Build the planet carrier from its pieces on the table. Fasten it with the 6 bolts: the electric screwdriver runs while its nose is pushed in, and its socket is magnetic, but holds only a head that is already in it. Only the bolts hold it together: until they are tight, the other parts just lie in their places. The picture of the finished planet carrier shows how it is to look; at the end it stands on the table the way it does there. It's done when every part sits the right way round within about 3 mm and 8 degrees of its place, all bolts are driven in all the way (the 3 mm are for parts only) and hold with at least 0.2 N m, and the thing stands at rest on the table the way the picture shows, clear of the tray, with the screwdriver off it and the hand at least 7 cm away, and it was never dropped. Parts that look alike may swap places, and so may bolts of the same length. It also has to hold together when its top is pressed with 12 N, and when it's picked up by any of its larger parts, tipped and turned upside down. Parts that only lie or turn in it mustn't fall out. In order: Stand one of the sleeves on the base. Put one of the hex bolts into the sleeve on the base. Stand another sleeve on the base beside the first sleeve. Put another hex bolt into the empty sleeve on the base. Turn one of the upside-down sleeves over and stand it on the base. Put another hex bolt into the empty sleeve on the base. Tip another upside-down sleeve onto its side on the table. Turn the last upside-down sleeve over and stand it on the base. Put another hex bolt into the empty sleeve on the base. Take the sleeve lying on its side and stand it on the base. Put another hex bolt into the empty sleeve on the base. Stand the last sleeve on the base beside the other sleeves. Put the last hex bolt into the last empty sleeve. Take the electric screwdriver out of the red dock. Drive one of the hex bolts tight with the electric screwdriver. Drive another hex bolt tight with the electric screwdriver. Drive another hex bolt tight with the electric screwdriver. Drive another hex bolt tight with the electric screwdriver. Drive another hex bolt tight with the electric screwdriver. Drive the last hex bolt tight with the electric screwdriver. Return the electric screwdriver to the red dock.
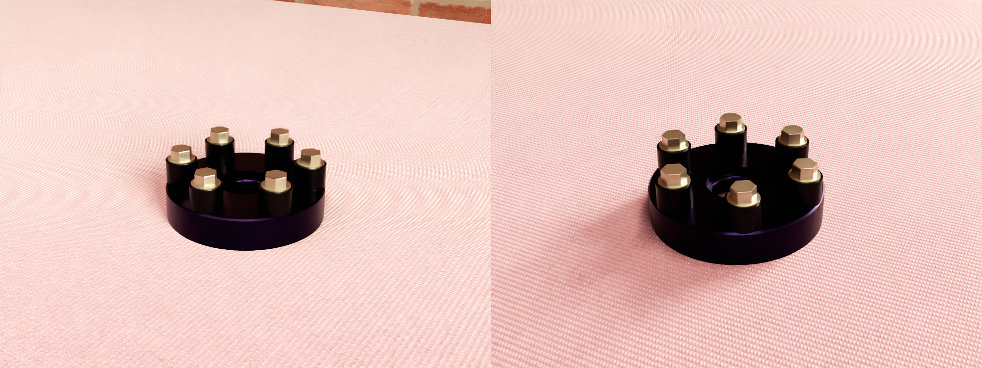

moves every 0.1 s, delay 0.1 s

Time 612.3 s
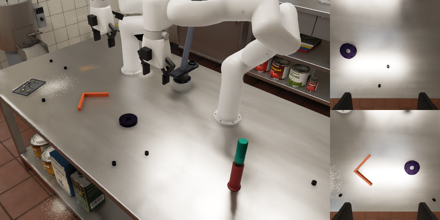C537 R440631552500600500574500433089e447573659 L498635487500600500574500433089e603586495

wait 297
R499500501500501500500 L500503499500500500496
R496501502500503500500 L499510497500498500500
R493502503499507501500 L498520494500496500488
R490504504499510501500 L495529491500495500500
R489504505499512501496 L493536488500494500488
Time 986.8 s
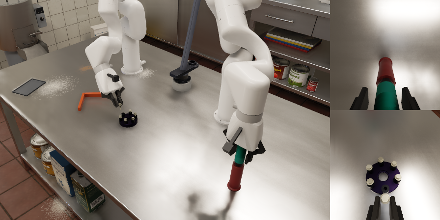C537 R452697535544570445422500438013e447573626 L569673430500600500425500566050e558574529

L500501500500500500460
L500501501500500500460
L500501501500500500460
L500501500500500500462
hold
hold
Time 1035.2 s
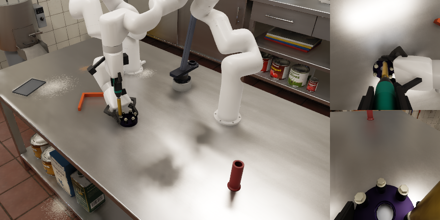C537 R464708522554552433422500437083e425587608 L455662519499600500453500588033e543598579

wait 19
L500500499
L501501499
L501502499
L501502499
L501502499
L501503500
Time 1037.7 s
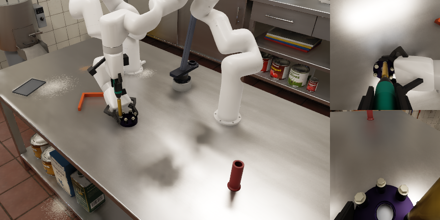C537 R464708522554552433422500437083e425587608 L455663518499600500453500588033e543598579

L500502500
L500501500
hold
L499500500
L499500501
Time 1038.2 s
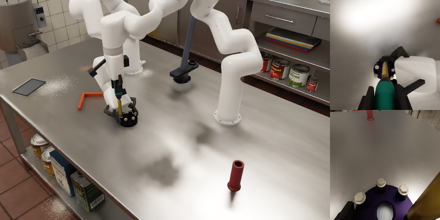C537 R464708522554552433422500437083e425587608 L456665518500600500453500588033e543599579

hold
L500499501
L499499501
hold
hold
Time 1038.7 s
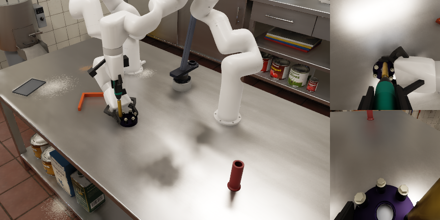C537 R464708522554552433422500437083e425587608 L455665519499600500453500588033e543599579

hold
hold
hold
hold
hold
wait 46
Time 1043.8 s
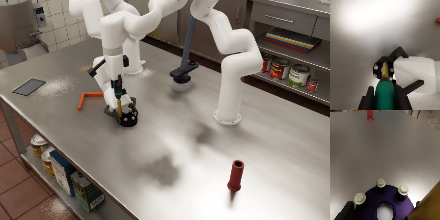C537 R464708522554552433422500437083e425587608 L455665519499600500453500588033e543599579

hold
hold
hold
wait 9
L500500500
L501503500
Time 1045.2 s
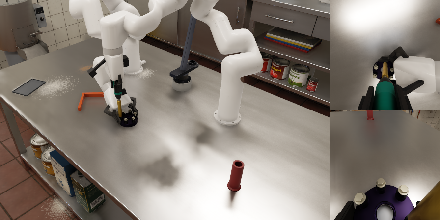C537 R464708522554552433422500437083e425587608 L455665519499600500453500588033e543599579

L501505500
L501506501
L501507501
L502507501
L502506501
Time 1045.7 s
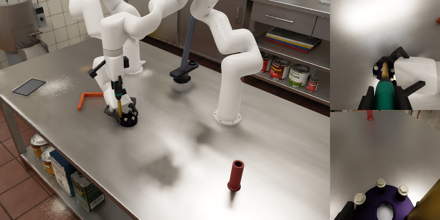C537 R464708522554552433422500437083e425587608 L455666519499600500453500588033e543599579

L502506502
L502506502
hold
L503507502
hold
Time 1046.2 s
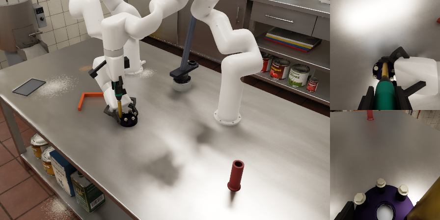C537 R464708522554552433422500437083e425587608 L456666519499600499453500588033e544599580

hold
L502506501
L502507501
L502507501
L502507501
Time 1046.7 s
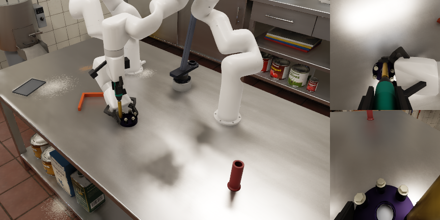C537 R464708522554552433422500437083e425587608 L456667519498600499453500588033e544599580

hold
L502507501
hold
L502507501
L502507501
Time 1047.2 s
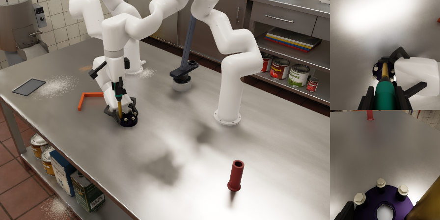C537 R464708522554552433422500437083e425587608 L456667519499600500453500588033e544599580

hold
L502507502
hold
L502507502
L502507501
